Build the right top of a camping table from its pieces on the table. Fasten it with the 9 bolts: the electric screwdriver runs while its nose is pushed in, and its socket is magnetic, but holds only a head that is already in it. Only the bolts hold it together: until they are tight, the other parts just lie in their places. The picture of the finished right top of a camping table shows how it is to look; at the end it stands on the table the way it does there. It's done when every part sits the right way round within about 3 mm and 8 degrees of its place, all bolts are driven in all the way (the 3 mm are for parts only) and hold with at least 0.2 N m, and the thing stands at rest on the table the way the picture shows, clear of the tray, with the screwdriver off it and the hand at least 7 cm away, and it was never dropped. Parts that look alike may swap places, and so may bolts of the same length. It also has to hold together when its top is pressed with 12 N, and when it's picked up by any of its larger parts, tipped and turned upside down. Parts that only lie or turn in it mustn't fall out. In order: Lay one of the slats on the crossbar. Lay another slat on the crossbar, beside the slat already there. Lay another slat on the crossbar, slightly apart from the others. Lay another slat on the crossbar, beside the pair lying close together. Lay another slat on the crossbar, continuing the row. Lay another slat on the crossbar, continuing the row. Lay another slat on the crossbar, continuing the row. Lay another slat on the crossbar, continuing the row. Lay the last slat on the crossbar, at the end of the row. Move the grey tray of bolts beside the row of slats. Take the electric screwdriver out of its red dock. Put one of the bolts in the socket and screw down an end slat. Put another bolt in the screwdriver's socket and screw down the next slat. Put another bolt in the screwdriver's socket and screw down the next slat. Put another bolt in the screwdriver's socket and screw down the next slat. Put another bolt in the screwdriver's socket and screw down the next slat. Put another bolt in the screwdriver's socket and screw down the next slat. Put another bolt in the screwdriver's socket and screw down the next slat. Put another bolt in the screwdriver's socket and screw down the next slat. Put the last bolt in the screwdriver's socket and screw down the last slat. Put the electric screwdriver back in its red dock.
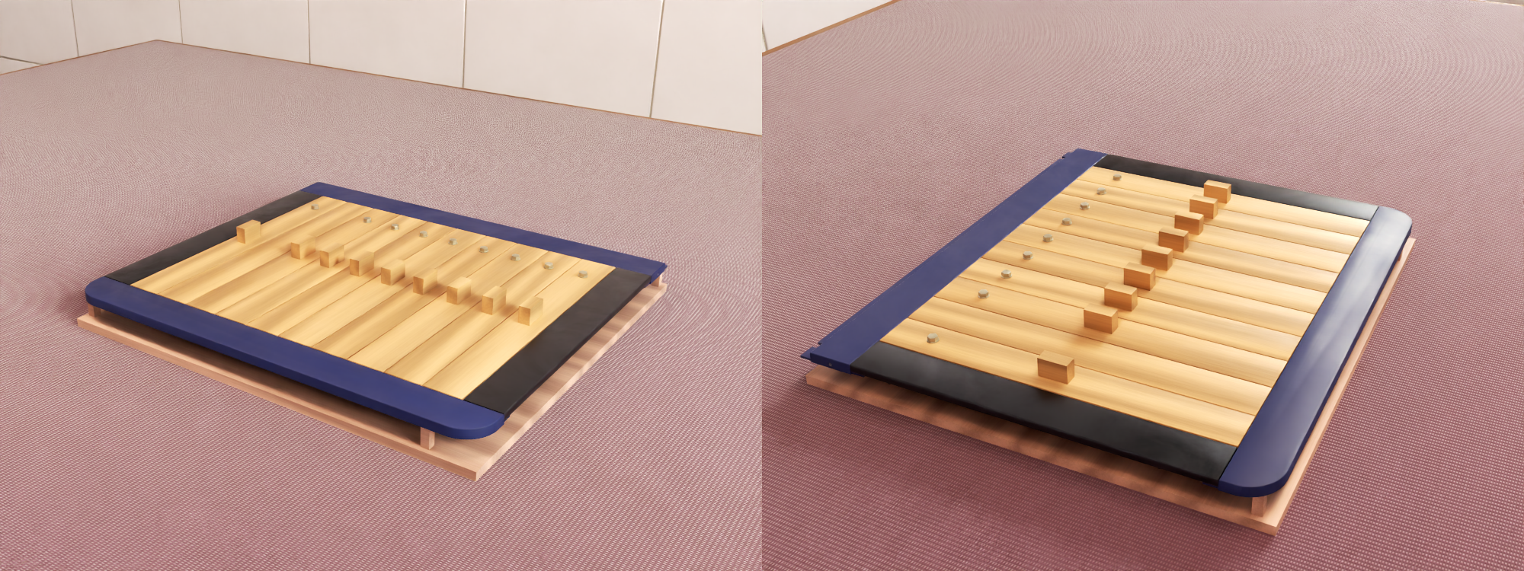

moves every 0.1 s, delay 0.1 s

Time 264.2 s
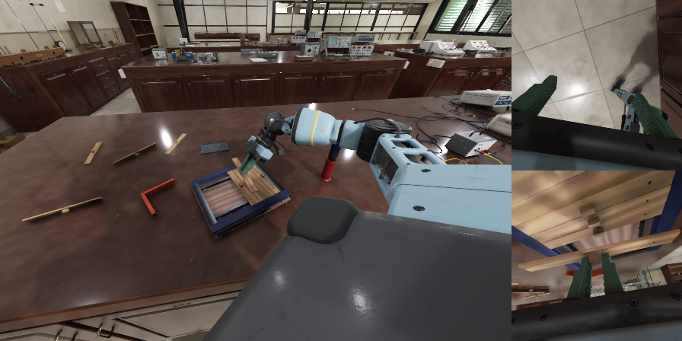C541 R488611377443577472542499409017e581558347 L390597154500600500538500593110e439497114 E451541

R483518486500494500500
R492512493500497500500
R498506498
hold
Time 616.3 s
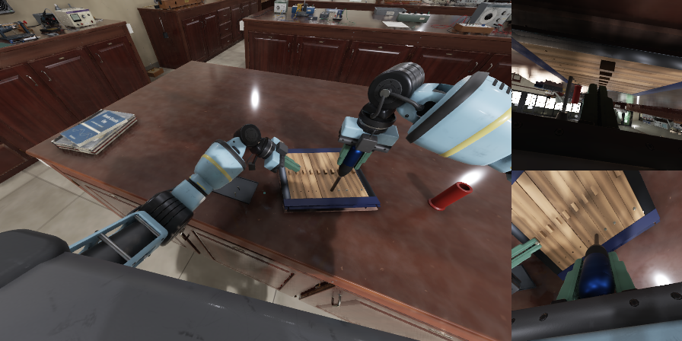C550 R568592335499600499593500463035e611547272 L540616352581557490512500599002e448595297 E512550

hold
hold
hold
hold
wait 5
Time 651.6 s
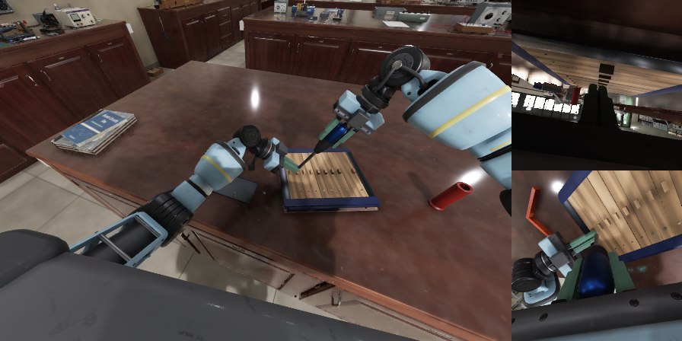C550 R554584350458591505584541464035e604550277 L539616352581558490512500599002e448596297 E512550

R500500499
R501498499
R501498499
R500499500
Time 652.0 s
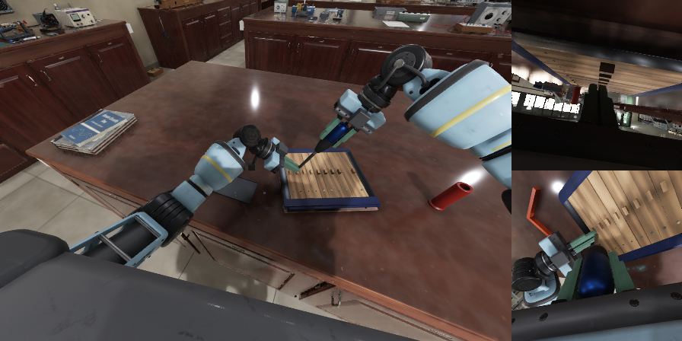C550 R555583350458591505584541464035e605549277 L540616352581558490512500599002e448596297 E512550

hold
hold
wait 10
L500499500500500499514
L500499500500500499512
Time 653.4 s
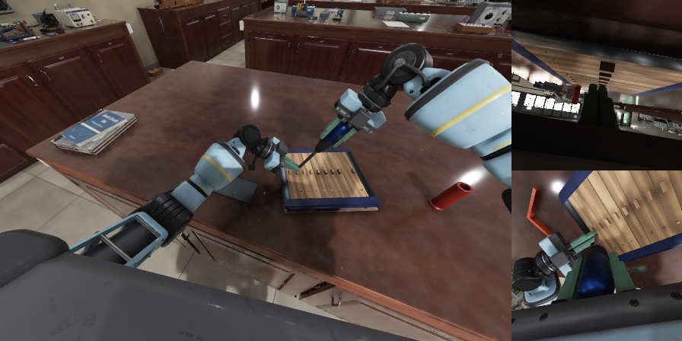C550 R555583350458591505584541464035e604549277 L540616352581557491512500599002e448596297 E512550

hold
hold
hold
hold
hold
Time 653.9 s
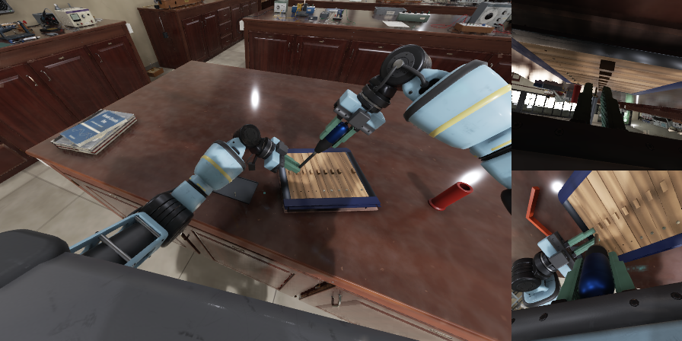C550 R555583350458591505584541464035e604549277 L540615352582557491512500599014e448596297 E512550

R501497500 L498500500
R502496500 L494498500
R503493497500500498500 L489497500504503501500
R503491493499500495500 L483496500510507502500
R502491486499500488500 L480498498519515503500
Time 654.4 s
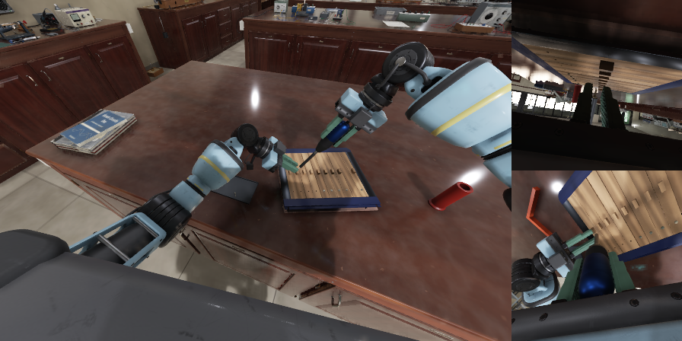C550 R555582350459591505584540464035e605548277 L537615352581557491513498599014e446596297 E512550

R500494478498500482500 L479501495529523505503e479495505
R498498474498500479500 L480502493536530506500
R497502474497500479500 L480502493538533506495
R497507480498500484500 L480502493536535506500
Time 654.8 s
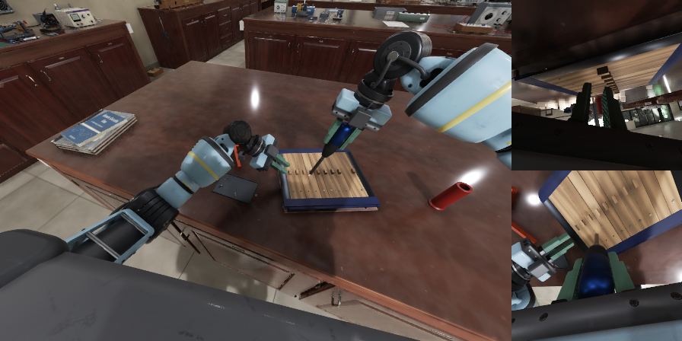C550 R555580341482598502591518463035e605543276 L529615351574566491544462581017e438595299 E512550

R498512488499500490500 L480503493534536507500
R500512494 L481503493533537507500
R500509498499500499500 L481502493532539507500
R500504500 L480502493531541508500
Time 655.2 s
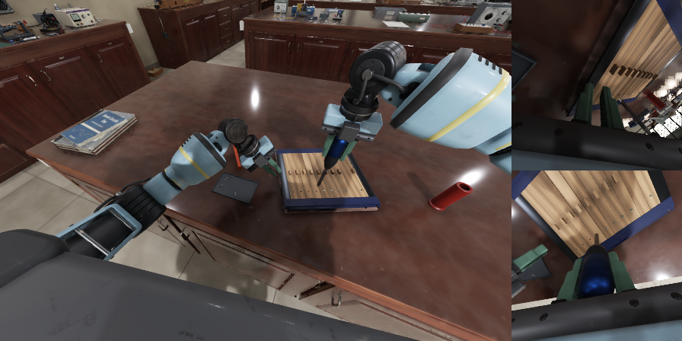C550 R555584335499600500593501463035e604542277 L520616347563577492577439519012e430592301 E512550

L479502492529543508500
L479501493527544508500
L480502493525545508500e485485507
L480502493523545508500
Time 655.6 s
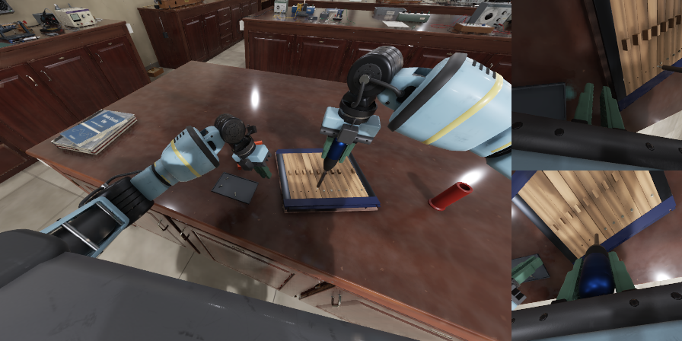C550 R555586335499600500593500463035e604543277 L511617344548587494571456445012e424587303 E512550

L480501493521544508500
L481501493519544508500
L482502493516545508500
L482502493514545508500
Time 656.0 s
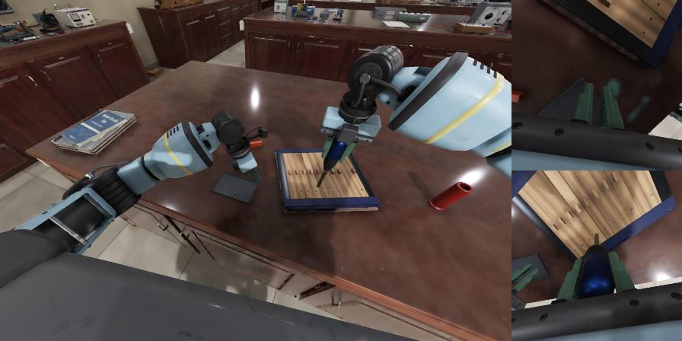C550 R555585335499600500593501463035e604543277 L502617342534594496521488403012e419581305 E512550

L482501494513544508500
L481500494511543508500
L483500494509541508500
L483501495508540508500
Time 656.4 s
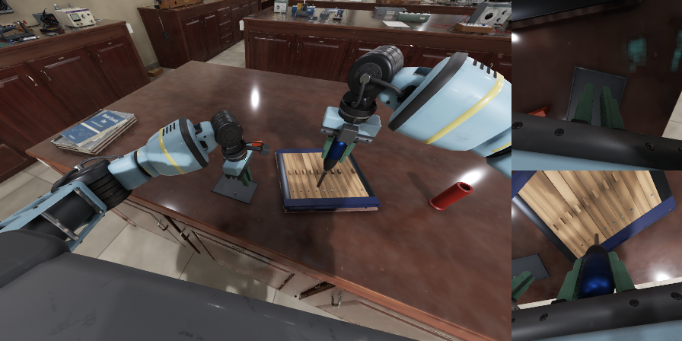C550 R555585335499600500593501463035e604543277 L494618339520598497456506411012e415576307 E512550

L484501495506539508500e494488503
L485501495504537507500
L486502495503534507500
L489507496503528506500
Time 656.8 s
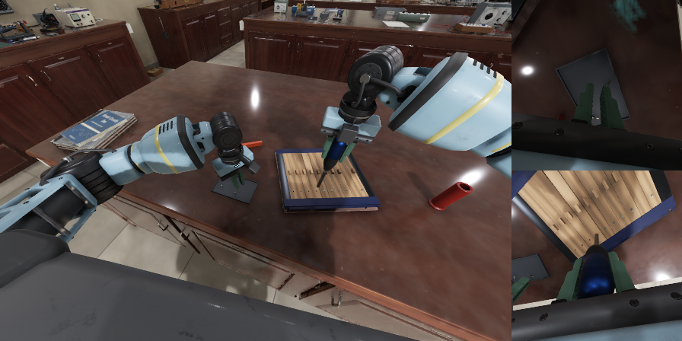C550 R555585335499600500593501463035e604543277 L487619337507600499413506451012e412572308 E512550

L492513497502520504500
L495515498500511502500
L498512499500504501500
L500507500
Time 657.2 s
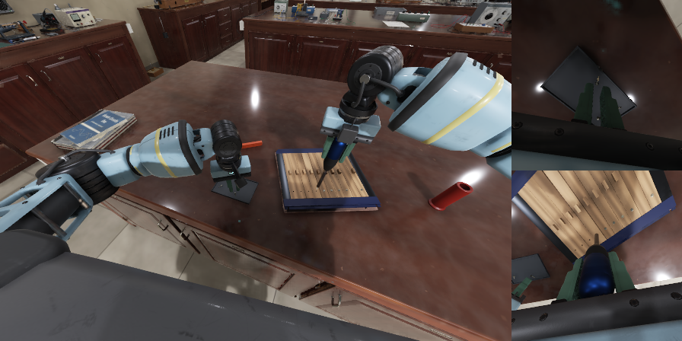C550 R555585335499600500593501463035e604543277 L483623335500600500402500481012e411572308 E512550

L500502500500500500500
L500500500
hold
hold
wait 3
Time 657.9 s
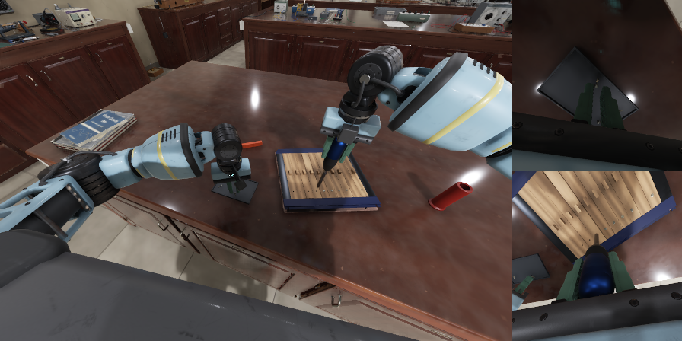C550 R555585335499600500593501463035e604543277 L483625335500600501402500482012e411573307 E512550

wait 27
L500501500
R500500499 L500504500
R500501498 L500508500
R500502498 L500510501
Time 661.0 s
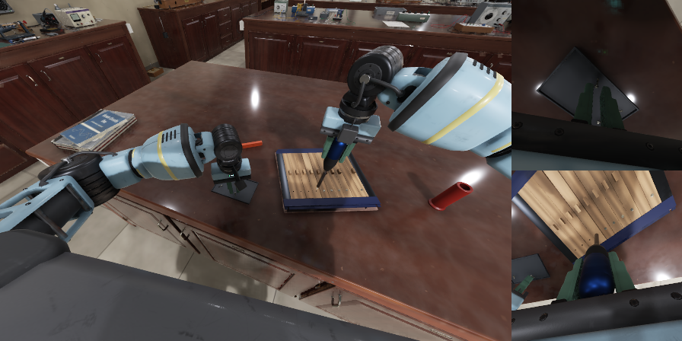C550 R555585335499600500593501463035e604543277 L483626336500600501402500482012e411573307 E512550

R499502498 L500511501500501500500
R499502498 L500508500
R500501498 L500505500
R500501499
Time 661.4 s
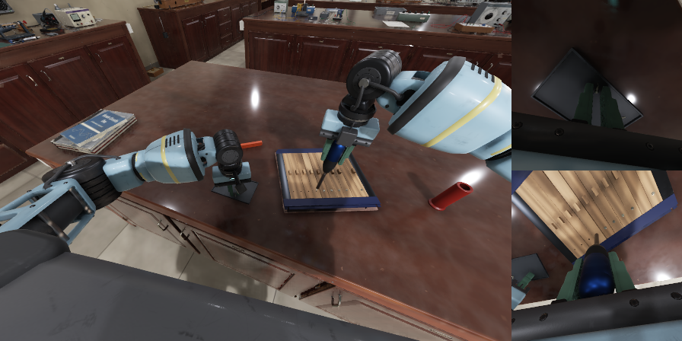C550 R554587334499600500593501463035e605544277 L483630336500600500402500483012e412575307 E512550

R500501500 L500501500
R500501500
R500501500 L500501500500500500497
R500501500
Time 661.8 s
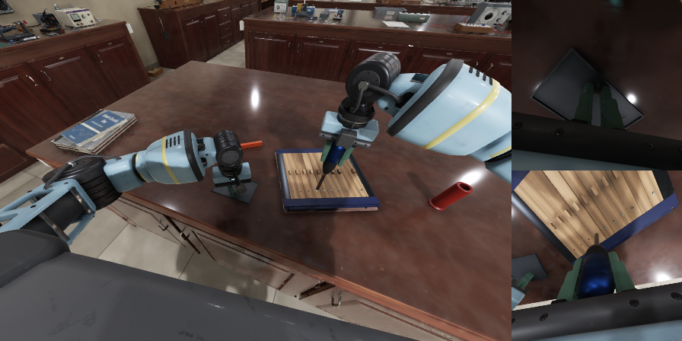C550 R554588334499600500593501463035e605544277 L483630336500600501402500483012e412575307 E512550

R500501500 L500501500500500500497
hold
hold
hold
